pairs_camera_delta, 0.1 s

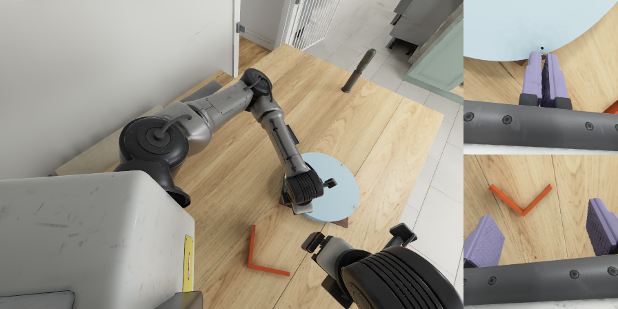R 199 215 351, 12 38 92, 70 62 -35, 94. L 219 164 605, 20 47 86, 13 86 -50, 4. Base. Camera 686, 0 -50 -87

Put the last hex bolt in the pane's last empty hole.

L: position x=+0 y=+3 z=+6 grip=-4 | base forward=+0 left=+0 turn_left=+0.0
